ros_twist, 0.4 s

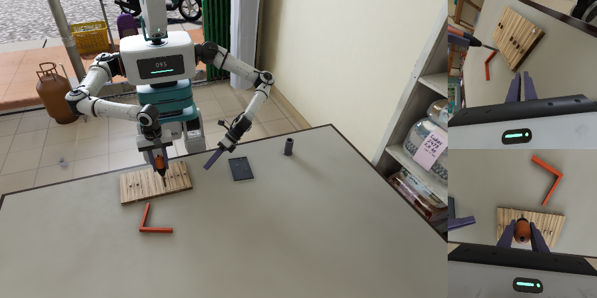R 519 -82 928, 0 1 -100, 2 -100 -1, 38. L 467 119 825, 19 -73 -66, -71 37 -60, 9. Base. Camera 1398 -36 1761, -73 18 -66, 26 97 -2

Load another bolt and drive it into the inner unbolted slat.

right_twist: {linear: {x: 0.003, y: -0.005, z: -0.017}, angular: {x: 0.00, y: 0.01, z: 0.04}}
right_gripper: {position: 0.028}
left_twist: {linear: {x: -0.002, y: 0.128, z: 0.002}, angular: {x: 0.95, y: -0.72, z: -1.13}}
left_gripper: {position: 0.010}
cmd_vel: {linear: {x: 0.000, y: 0.000}, angular: {z: 0.000}}
